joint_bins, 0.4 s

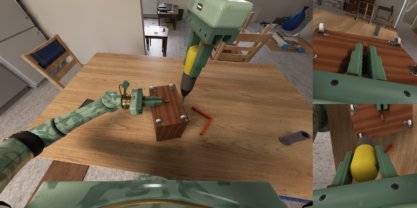R joints 131 31 -88 109 -95 116 -55, 381 -86 411, -2 6 -100, 99 13 -1, 37. L joints 46 39 -61 104 -54 38 -96, 440 -12 197, 5 -100 -2, -100 -5 0, 10. Torso joints 296. Base. Head 0 54. Camera 157 0 561, 59 0 -81, 0 -100 0

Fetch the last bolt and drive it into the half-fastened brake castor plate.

127 90 115 79 121 131 110 0 143 160 130 134 119 153 124 23 128 128 128 128 128 128
